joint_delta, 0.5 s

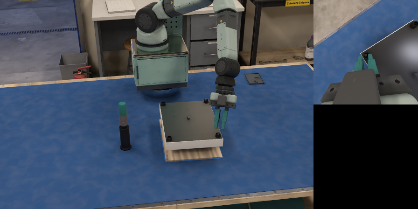R joints -54 58 -36 98 9 12 54, 551 166 128, 49 -22 -84, -42 -91 -1, 17. Camera 1823 -196 1024, -85 8 -52, 11 99 -3

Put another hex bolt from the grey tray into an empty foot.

R551391648671350299324500
